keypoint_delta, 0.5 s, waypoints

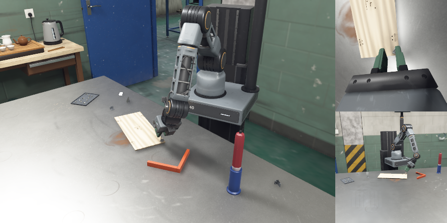R -36 654 1058, -34 81 47, 88 10 46, 22. Base. Camera 1477, -1 47 88, 100 2 0

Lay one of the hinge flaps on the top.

R475479526549538448546540409 B500500500
